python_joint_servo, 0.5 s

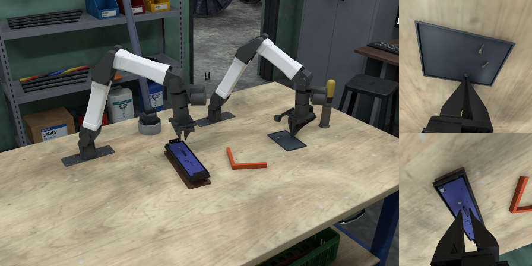R joints 49 19 88 67 94 68, 280 -1 95, 12 4 -99, 32 94 8, 17. L joints -31 27 95 55 95 50, 383 474 16, 1 10 -99, -99 15 1, 2. Camera 1456 -687 853, -74 48 -48, 54 84 0
right.servo_j([0.856, 0.331, 1.531, 1.164, 1.635, 1.186])
right.gripper.move(0.017)
left.servo_j([-0.547, 0.469, 1.649, 0.965, 1.655, 0.870])
left.gripper.move(0.002)

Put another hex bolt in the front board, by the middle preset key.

right.servo_j([0.868, 0.444, 1.470, 0.824, 1.453, 1.134])
right.gripper.move(0.014)
left.servo_j([-0.477, 0.382, 1.691, 1.030, 1.501, 0.961])
left.gripper.move(0.000)
